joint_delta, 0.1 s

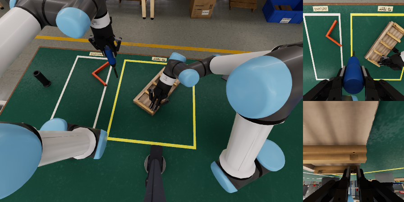R joints 30 22 117 116 55 54, 299 34 46, -57 35 -75, -53 -85 1, 14. L joints 6 -17 110 93 90 6, 410 248 310, 1 0 -100, 0 -100 0, 35. Camera -96 7 845, 47 5 -88, 11 -99 0

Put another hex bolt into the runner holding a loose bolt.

R496495495487502495499 L511500501498501511485
